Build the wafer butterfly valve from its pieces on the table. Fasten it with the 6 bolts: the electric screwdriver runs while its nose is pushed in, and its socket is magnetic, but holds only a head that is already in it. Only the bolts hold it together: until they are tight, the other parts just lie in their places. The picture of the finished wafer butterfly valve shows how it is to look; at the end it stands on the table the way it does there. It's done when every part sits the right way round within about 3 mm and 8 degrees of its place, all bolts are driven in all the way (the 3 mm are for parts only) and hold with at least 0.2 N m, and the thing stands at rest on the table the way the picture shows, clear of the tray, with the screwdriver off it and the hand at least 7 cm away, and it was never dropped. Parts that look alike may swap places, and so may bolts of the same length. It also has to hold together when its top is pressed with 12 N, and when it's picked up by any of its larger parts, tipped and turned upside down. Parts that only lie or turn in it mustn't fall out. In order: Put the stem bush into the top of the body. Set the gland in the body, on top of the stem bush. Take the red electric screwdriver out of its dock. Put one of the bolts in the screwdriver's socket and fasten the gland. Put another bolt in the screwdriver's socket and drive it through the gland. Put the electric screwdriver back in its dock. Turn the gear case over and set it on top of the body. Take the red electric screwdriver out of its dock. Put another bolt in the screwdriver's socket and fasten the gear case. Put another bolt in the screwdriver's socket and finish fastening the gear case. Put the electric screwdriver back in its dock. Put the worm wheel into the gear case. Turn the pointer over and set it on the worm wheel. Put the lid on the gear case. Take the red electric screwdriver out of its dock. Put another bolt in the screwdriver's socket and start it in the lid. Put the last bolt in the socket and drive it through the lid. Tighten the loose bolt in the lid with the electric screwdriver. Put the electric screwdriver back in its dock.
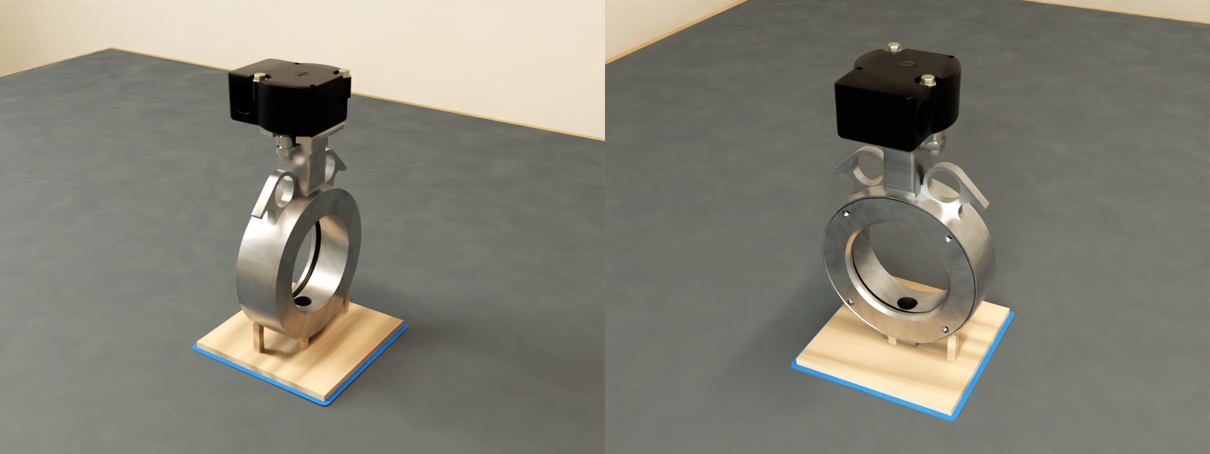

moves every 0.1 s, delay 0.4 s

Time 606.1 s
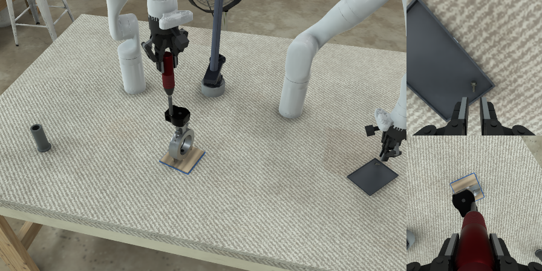C544 R476647472501600497420499440035e439573543 L655732465500600499510501599013e642587508

hold
hold
hold
hold
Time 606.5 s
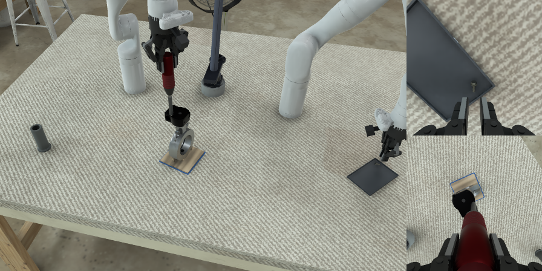C544 R476647472501600497420499440035e439573543 L655732465500600499510501599013e642587508

R500503500
hold
hold
hold
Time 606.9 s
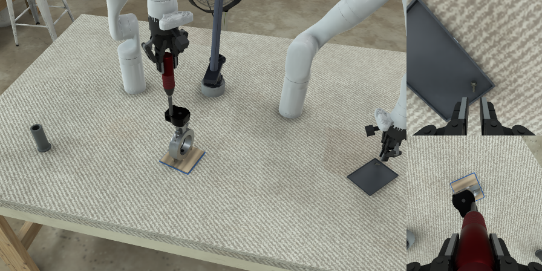C544 R476647472501600498420499440035e439573543 L655732465500600499510501599013e642587508

hold
hold
hold
hold
